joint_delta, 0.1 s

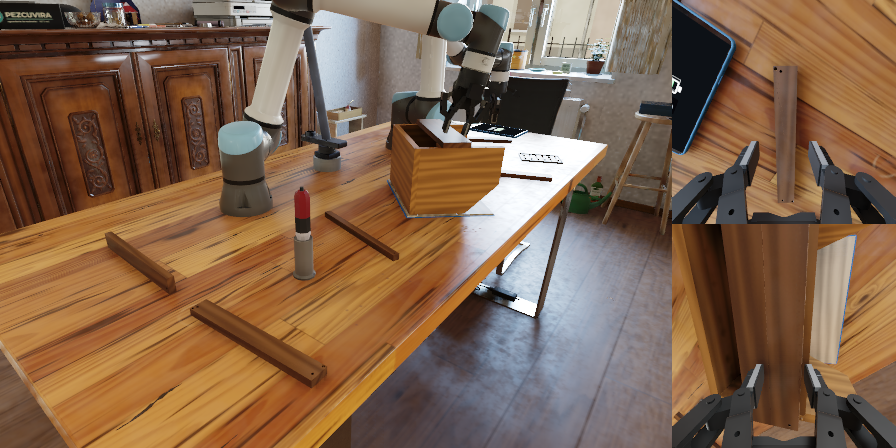R joints 31 19 83 90 93 -103, 485 -19 226, -15 -15 -98, 70 68 -21, 45. L joints -74 -3 131 127 90 -43, 295 756 110, 0 1 -100, 52 -86 -1, 55. Camera 989 -1130 489, -58 69 -43, 76 64 1

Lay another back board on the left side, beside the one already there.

R500500499499500500505
